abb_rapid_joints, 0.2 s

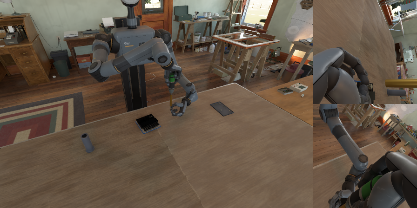R joints 69 29 -42 94 100 -86 -38, 503 81 299, -2 2 -100, -37 93 2, 26, tips 17 18 123, 25 59 125, 6 62 124, -14 42 56. L joints -2 20 -7 101 92 -59 44, 506 78 93, -15 -98 13, -84 20 50, 0, tips 17 -38 107, 24 -51 109, 6 -44 69, -13 -41 60. Torso joints 647. Base. Camera 1181 -288 722, -74 30 -60, 38 92 -2
T_ROB_R: MoveAbsJ [68.8,29.1,-42.4,94.1,99.9,-86.5,-38.1], vmax, fine, tool0;
T_ROB_R: g_MoveTo 25.5;
T_ROB_R: Set_thumb [16.7,18.3,123.4];
T_ROB_R: Set_index [24.6,58.9,125.0];
T_ROB_R: Set_middle [5.6,61.8,124.3];
T_ROB_R: Set_ring [-13.5,42.5,56.0];
T_ROB_L: MoveAbsJ [-1.8,20.5,-7.5,101.2,92.2,-59.2,43.8], vmax, fine, tool0;
T_ROB_L: g_MoveTo 0.0;
T_ROB_L: Set_thumb [16.7,-38.5,107.1];
T_ROB_L: Set_index [24.2,-50.7,108.8];
T_ROB_L: Set_middle [5.6,-44.3,68.7];
T_ROB_L: Set_ring [-13.3,-40.9,60.5];
Set_torso [646.6];
Set_base [0.0,0.0,0.0];

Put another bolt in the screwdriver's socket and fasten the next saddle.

T_ROB_R: MoveAbsJ [68.9,29.1,-42.4,94.2,99.9,-86.5,-38.0], vmax, fine, tool0;
T_ROB_R: g_MoveTo 10.6;
T_ROB_R: Set_thumb [18.5,47.3,115.4];
T_ROB_R: Set_index [24.6,48.4,121.1];
T_ROB_R: Set_middle [5.6,43.9,115.4];
T_ROB_R: Set_ring [-13.4,42.3,56.4];
T_ROB_L: MoveAbsJ [-1.9,20.5,-7.5,101.3,92.2,-59.2,43.8], vmax, fine, tool0;
T_ROB_L: Set_thumb [17.6,-39.7,106.5];
T_ROB_L: Set_index [24.3,-47.1,106.5];
T_ROB_L: Set_middle [5.6,-44.3,68.3];
T_ROB_L: Set_ring [-13.2,-40.5,60.6];
Set_base [0.1,0.0,0.0];
